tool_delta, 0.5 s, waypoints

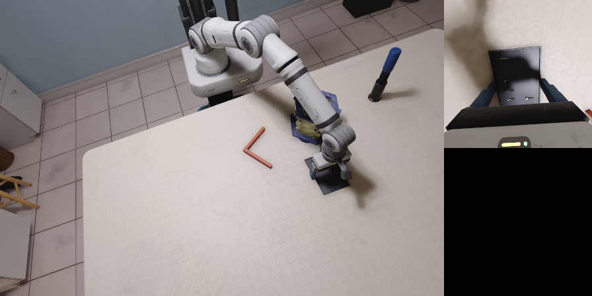R 215 923 424, 0 100 0, -95 0 -31, 96. Base. Camera 937, -15 85 51, 98 17 0

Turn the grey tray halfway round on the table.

R514503489500501462486 B500500500
